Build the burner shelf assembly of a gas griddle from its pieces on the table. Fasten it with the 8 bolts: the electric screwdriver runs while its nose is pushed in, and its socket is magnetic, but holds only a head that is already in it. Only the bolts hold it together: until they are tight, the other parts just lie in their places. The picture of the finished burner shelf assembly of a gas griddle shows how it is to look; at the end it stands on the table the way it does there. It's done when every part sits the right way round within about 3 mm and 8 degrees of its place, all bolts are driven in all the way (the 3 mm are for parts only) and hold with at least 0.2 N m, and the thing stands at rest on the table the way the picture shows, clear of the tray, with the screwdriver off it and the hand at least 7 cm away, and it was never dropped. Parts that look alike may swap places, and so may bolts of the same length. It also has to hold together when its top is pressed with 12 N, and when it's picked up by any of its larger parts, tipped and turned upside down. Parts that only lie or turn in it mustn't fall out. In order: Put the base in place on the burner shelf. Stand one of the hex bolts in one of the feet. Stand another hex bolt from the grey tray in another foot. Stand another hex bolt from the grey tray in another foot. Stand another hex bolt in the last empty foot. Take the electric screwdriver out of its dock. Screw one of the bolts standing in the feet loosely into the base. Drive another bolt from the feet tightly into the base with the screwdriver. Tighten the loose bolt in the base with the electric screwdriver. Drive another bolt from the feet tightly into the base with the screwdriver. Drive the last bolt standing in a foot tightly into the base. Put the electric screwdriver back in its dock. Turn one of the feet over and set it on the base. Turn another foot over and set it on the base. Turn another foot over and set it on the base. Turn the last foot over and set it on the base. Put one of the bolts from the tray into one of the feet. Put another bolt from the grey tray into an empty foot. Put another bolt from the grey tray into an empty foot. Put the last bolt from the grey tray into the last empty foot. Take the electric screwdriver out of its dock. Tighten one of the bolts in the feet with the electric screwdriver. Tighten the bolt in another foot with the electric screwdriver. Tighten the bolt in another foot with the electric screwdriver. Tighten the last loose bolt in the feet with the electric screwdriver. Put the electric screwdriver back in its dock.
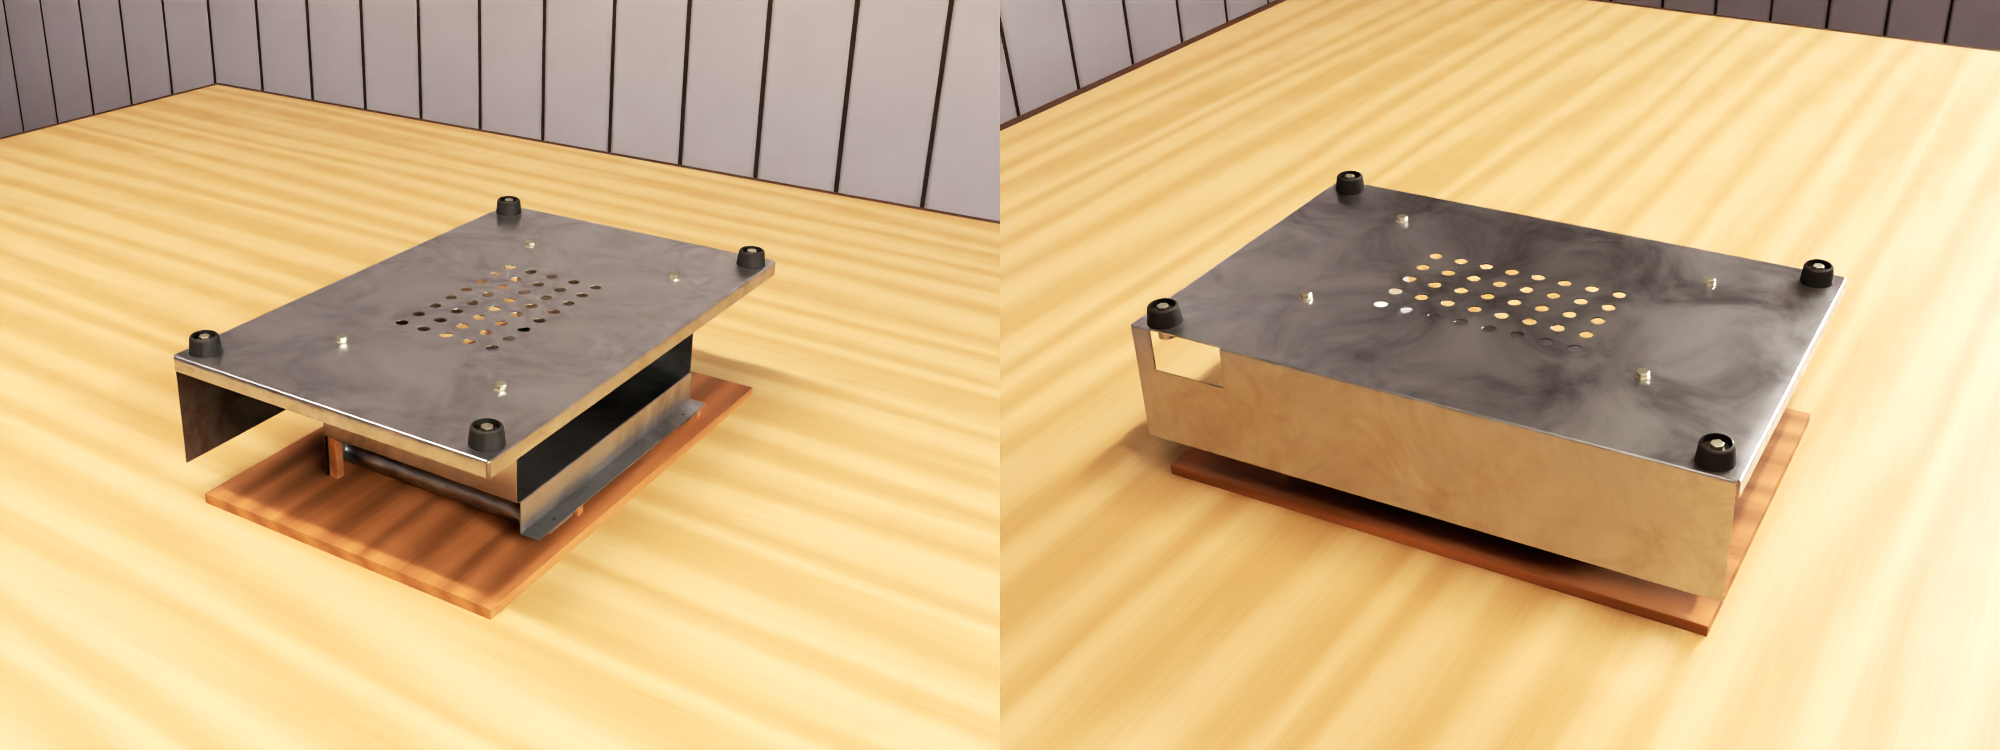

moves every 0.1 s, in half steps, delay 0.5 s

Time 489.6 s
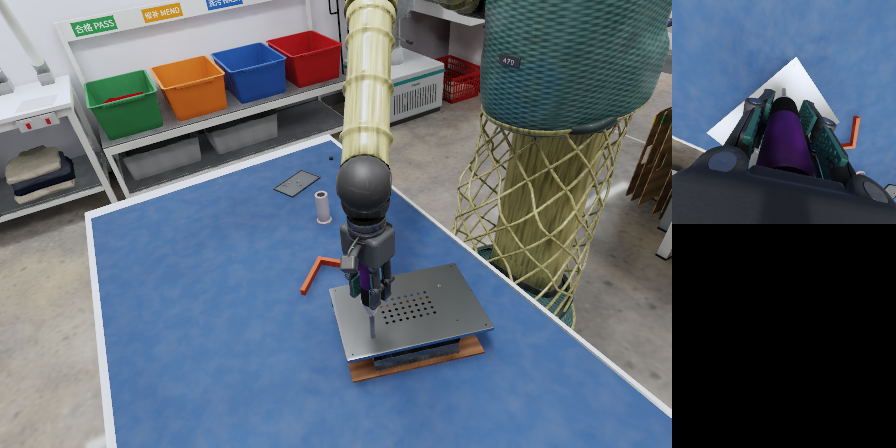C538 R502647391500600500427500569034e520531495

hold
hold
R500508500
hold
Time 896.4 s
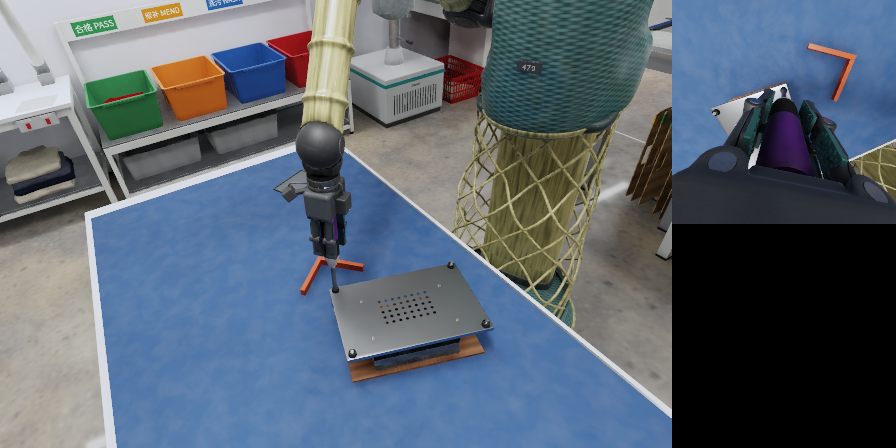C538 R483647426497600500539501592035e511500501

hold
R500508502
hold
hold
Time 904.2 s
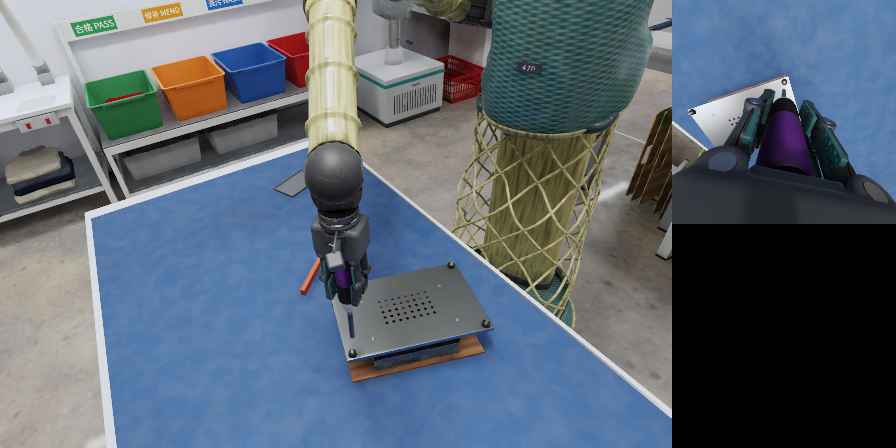C538 R492637384500600500408500539035e501527493

hold
Re511490493
Re527478485
Re534474483
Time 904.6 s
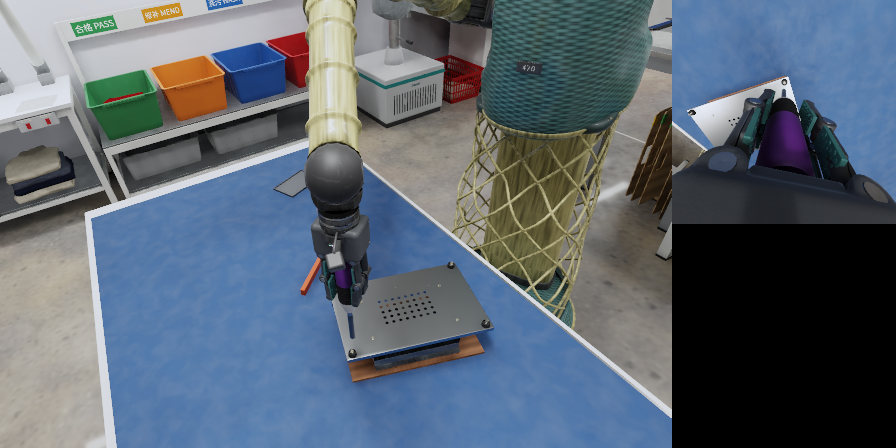C538 R492637384500600500408500539035e501527493

Re534474481
hold
hold
hold
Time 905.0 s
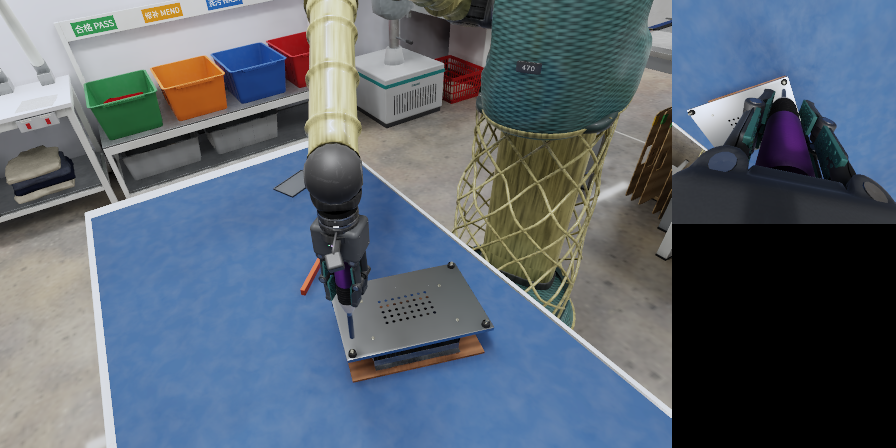C538 R492638384500600500408500539035e502527493

hold
hold
hold
hold
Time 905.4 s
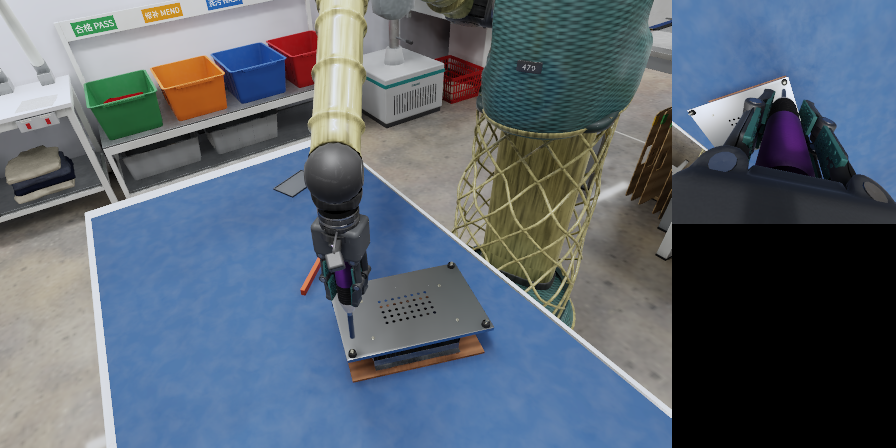C538 R492637384500600500408500539035e508522489

hold
hold
hold
hold
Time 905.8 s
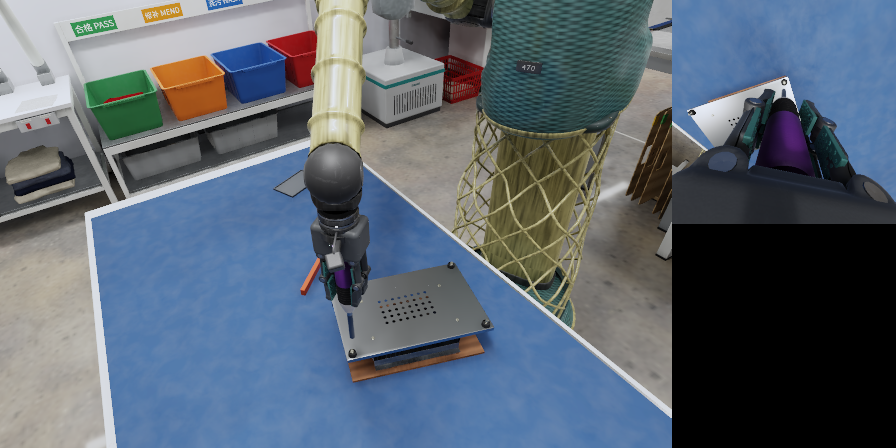C538 R492637384500600500408500539035e508522489

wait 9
R500498500
R500506496
R499518492
R499524488
R499522488498500502500
R499514494
R500500498498500500500
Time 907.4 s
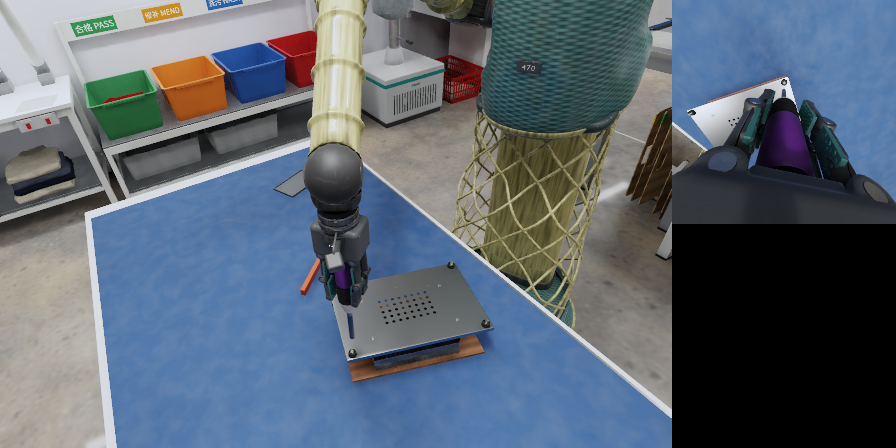C538 R492638384500600500408500539035e508522489

hold
hold
R502498500
hold
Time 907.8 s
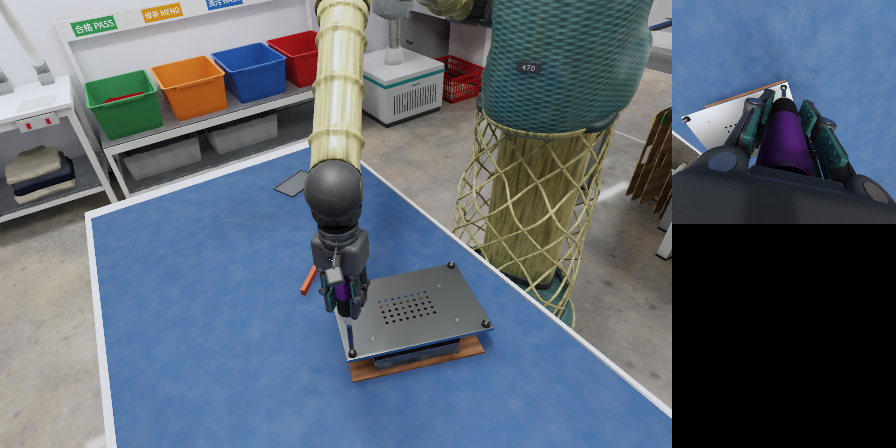C538 R491643382499600499408500539035e508527487

hold
hold
R502496500
hold
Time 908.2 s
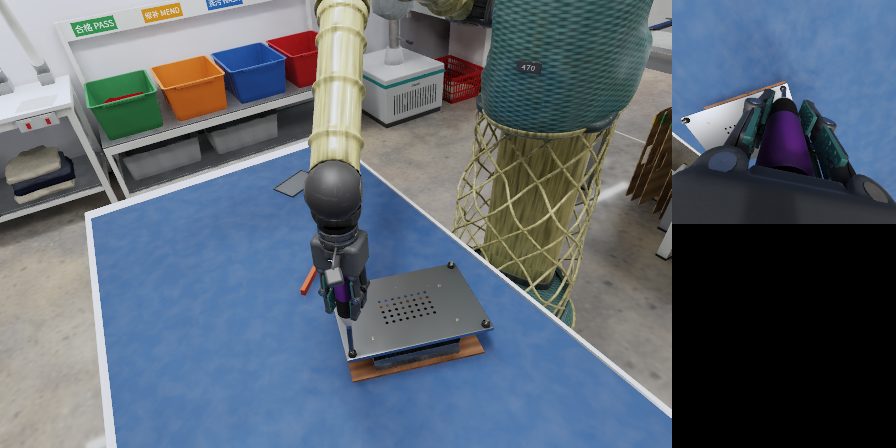C538 R491643382500600499408500539035e508527487

hold
R502496500
hold
hold
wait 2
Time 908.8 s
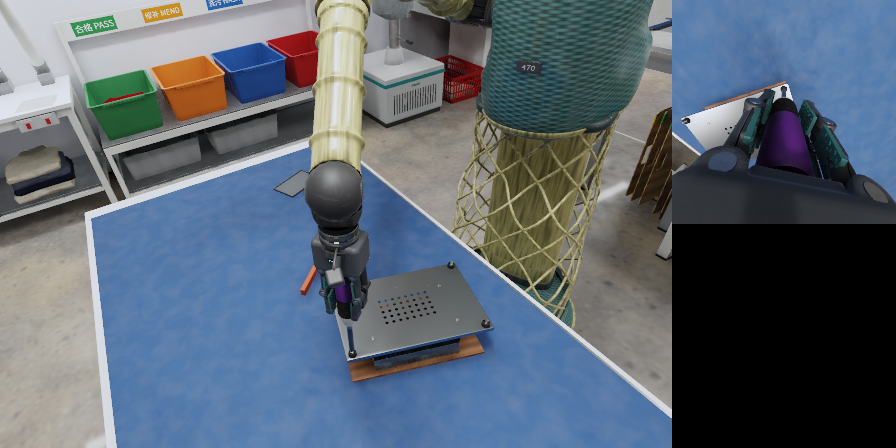C538 R491643382500600499408500539035e508527487

R500500500
R500502500
R502504500
R502502502
R500502502
R500502500
R502502500
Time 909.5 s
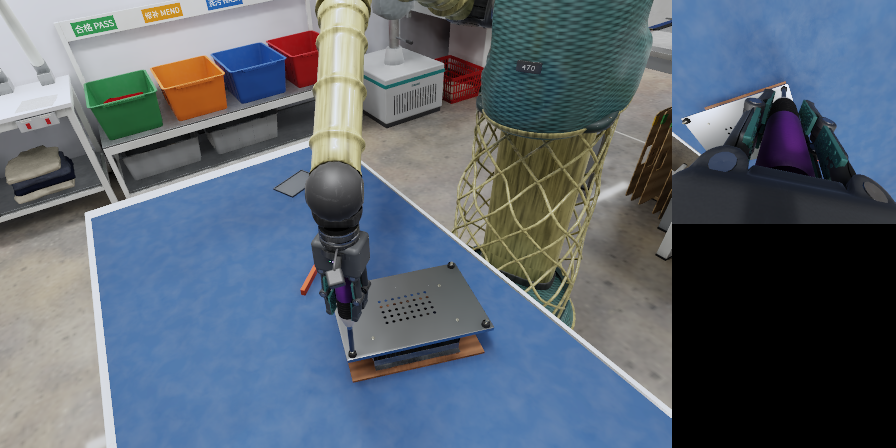C538 R491644381500600499408500539035e508527487

R502502500500502500500
R502502500500516500500
R502500500500530500500
R502500502500536500500
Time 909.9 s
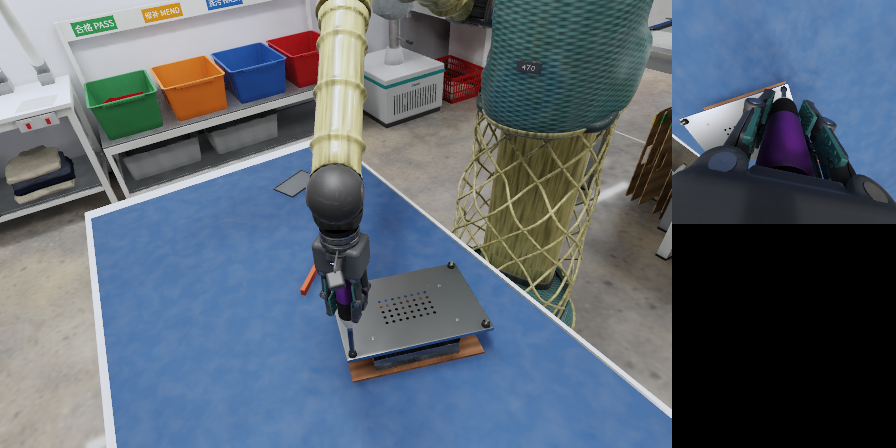C538 R491645382500600499408500539035e508528486

R500500502500538498500
R500500502500538498500
R500500502500536500500
R500498500502538500500
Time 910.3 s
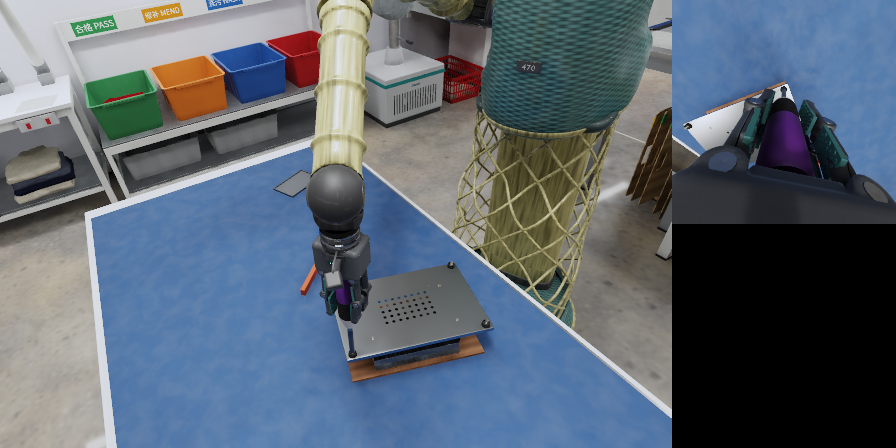C538 R491645382499600499412500547035e509528486

R500498498502538500500
R500500498500538500500
R502500500500536500500
R502500500500536500500
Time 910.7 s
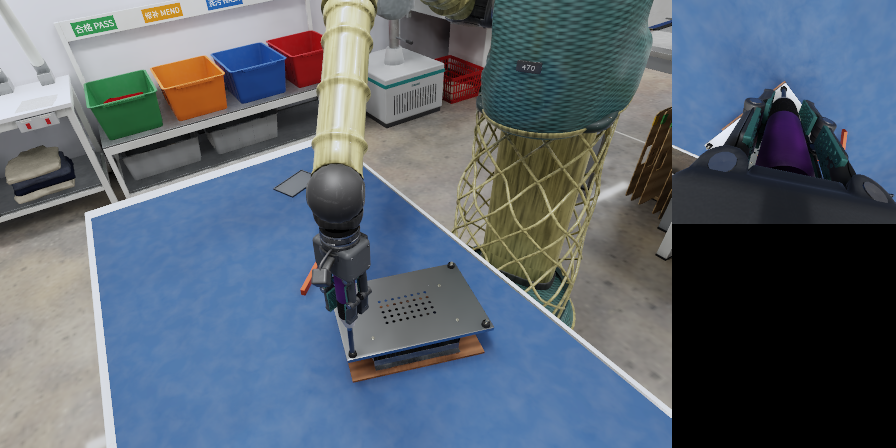C538 R491645382499600498429500570035e511526485

R502500502500536500500
R502500502500538500500
R502498502500538500500
R500500502502536500500
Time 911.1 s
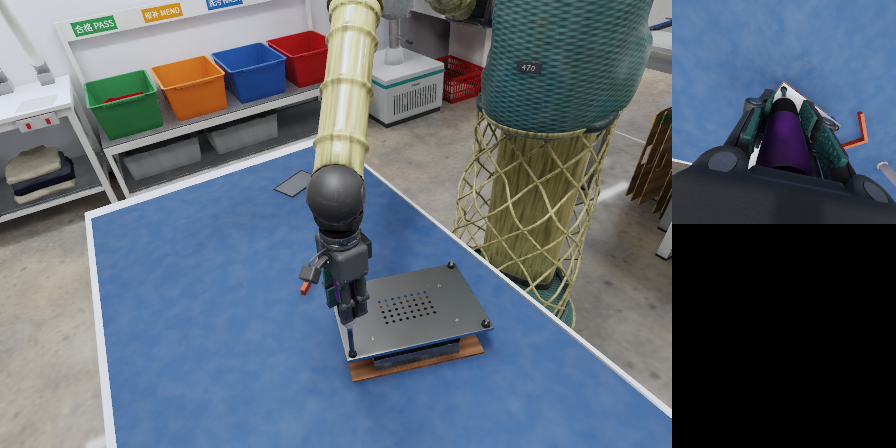C538 R491645382499600499452500587035e514525483

R498500500502536498500
R498498500502538500500
R500498500500538500500
R502500500500536500500
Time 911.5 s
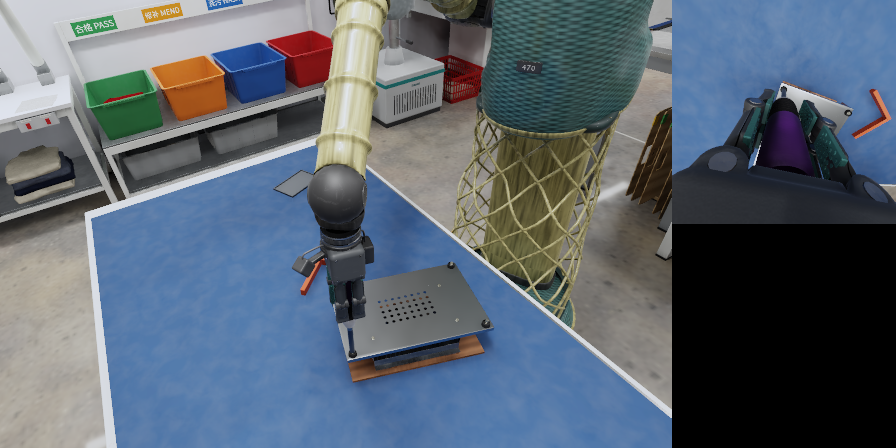C538 R491645382498600499478500598035e518523481

R502500502500534500500
R502500502500522500500
hold
R502500500502500500500
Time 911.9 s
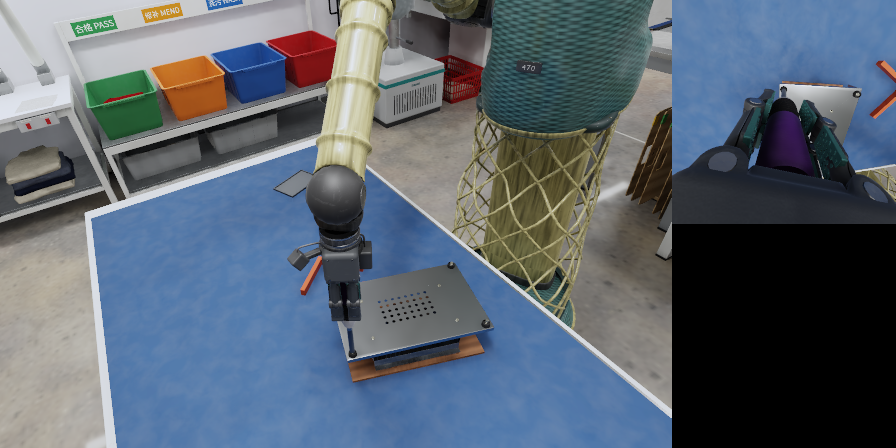C538 R491645382499600500507500600035e521523480

hold
hold
hold
hold
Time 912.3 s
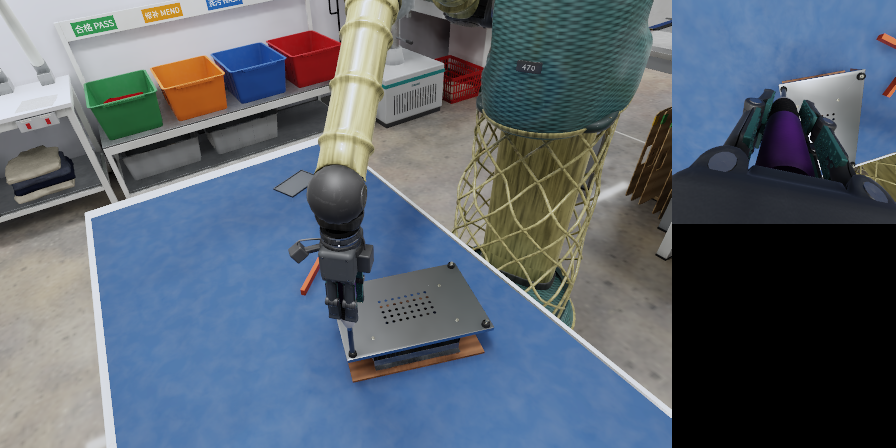C538 R491645382498600500527501596035e523521478

R500502500
R500506500
hold
R502506500
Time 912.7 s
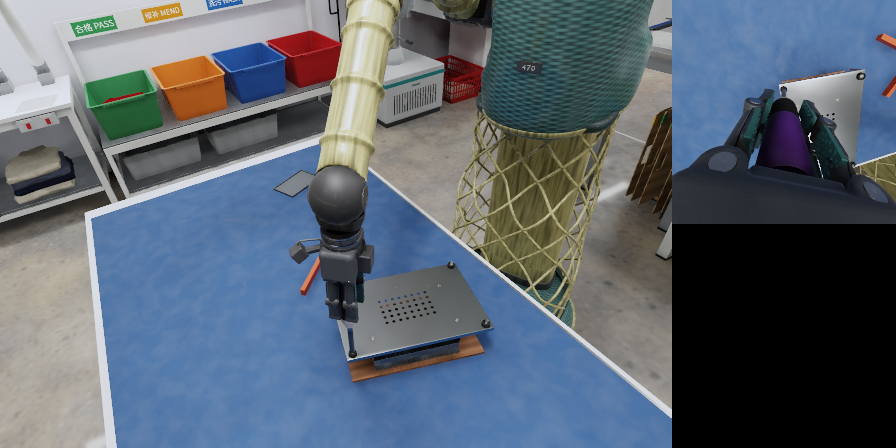C538 R491645382498600500526500596035e524522478

R502506500
R502508502
R500508502
hold
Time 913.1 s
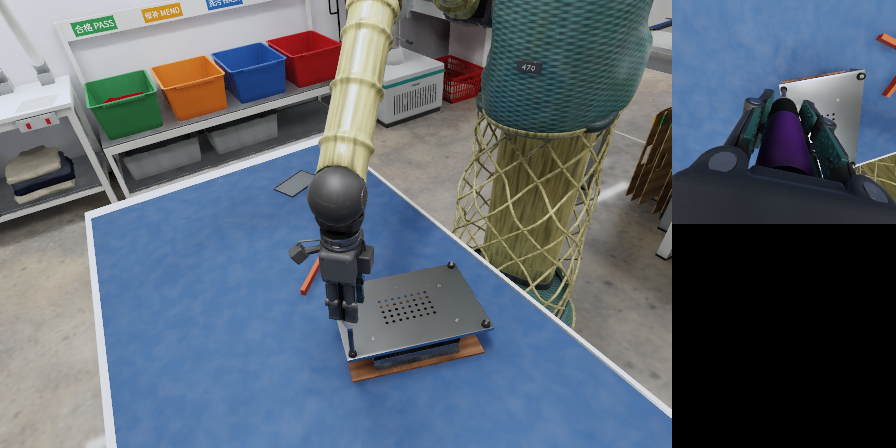C538 R491645382498600500526500596035e524522478

R500508500
hold
hold
R502508502
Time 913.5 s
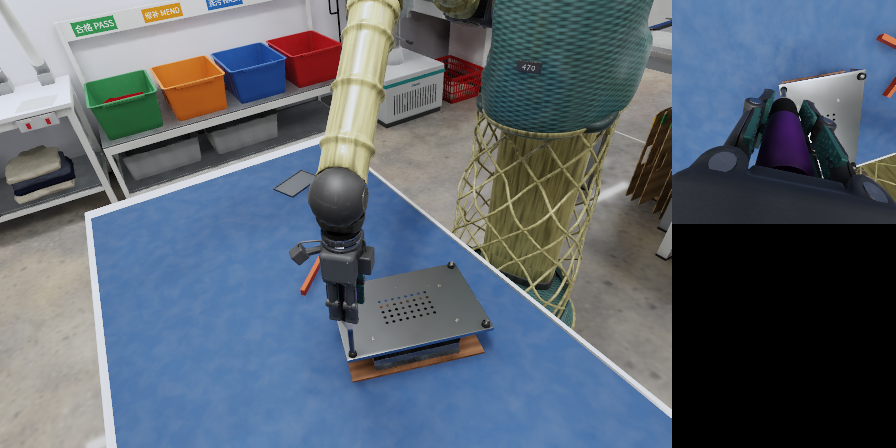C538 R491645382498600500526500596035e524522478

hold
hold
R500508500
R500510500
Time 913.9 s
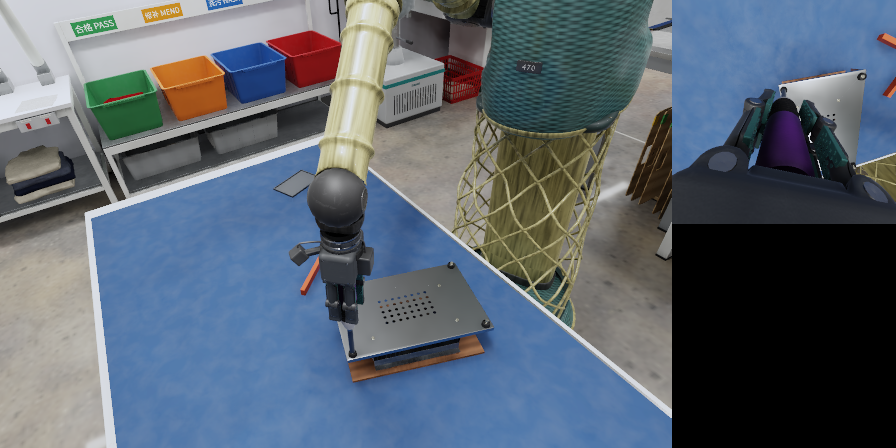C538 R491646382498600501526500596035e524523478

hold
hold
hold
hold
